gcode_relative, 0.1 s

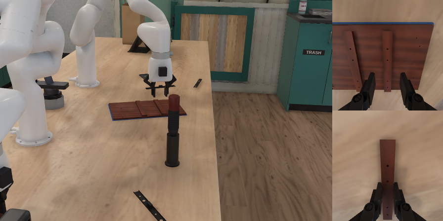R 157 -770 31, 0 0 -100, 31 95 0, 20. L 474 33 83, 0 0 -100, 95 33 0, 46. Camera 629 -1479 593, -8 93 -37, 100 9 2

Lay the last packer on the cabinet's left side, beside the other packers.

T1 G91 G1 X0.5 Y0.5 Z11.7 A0.0 B0.0 C0.5 S0.1
T2 G91 G1 X-2.8 Y14.8 Z8.5 A0.0 B0.0 C0.0 S47.4
